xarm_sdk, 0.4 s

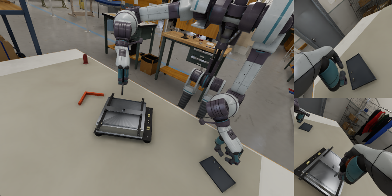R 596 -299 251, -1 0 -100, 76 66 -1, 22, tips 21 35 153, 33 77 154, 8 78 154. L 500 314 66, -3 19 -98, -36 -92 -16, 1, tips 24 -42 133, 27 -74 135, 9 -54 92. Base. Camera 1074 167 652, -68 -42 -60, -61 78 15
right.set_servo_cartesian([595.6, -298.5, 250.5, -179.5, -0.3, 130.9])
right.set_gripper_position(154)
right.move_thumb(20.7, 35.4, 153.3)
right.move_index(33.5, 76.5, 153.9)
right.move_middle(7.8, 78.1, 154.0)
left.set_servo_cartesian([499.6, 313.9, 66.2, -170.7, 5.7, -20.7])
left.set_gripper_position(9)
left.move_thumb(24.5, -42.4, 133.4)
left.move_index(26.8, -74.2, 135.1)
left.move_middle(8.8, -53.9, 92.3)
base.move(0.0, 0.0, 0.0)

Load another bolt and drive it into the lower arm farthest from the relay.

right.set_servo_cartesian([603.1, -384.9, 231.4, -179.3, 0.1, 134.7])
right.set_gripper_position(48)
right.move_thumb(21.9, 60.3, 145.4)
right.move_index(31.5, 66.5, 151.0)
right.move_middle(7.8, 66.0, 149.0)
left.set_servo_cartesian([494.1, 321.2, 55.0, -179.3, -0.5, -11.7])
left.set_gripper_position(8)
left.move_thumb(24.6, -42.5, 133.4)
left.move_index(26.8, -74.2, 135.0)
left.move_middle(8.8, -54.1, 92.0)
base.move(0.1, -0.1, 0.0)
